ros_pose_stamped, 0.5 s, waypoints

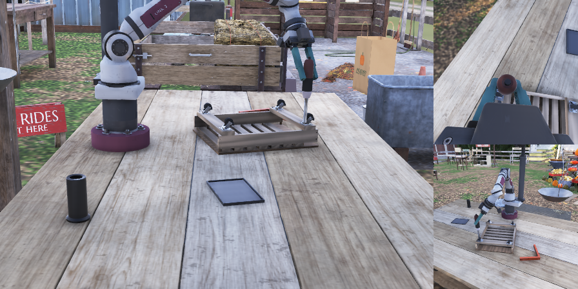R 544 10 213, 21 -53 -82, -92 -38 0, 29. Camera 271 -1607 475, 1 96 -28, 100 0 2
pose: {position: {x: 0.5444, y: 0.0095, z: 0.2130}, orientation: {x: 0.793, y: -0.531, z: 0.248, w: 0.168}}
gripper: {position: 0.0292}

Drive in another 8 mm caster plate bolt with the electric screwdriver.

pose: {position: {x: 0.5422, y: 0.0088, z: 0.2130}, orientation: {x: 0.791, y: -0.531, z: 0.252, w: 0.168}}
gripper: {position: 0.0000}
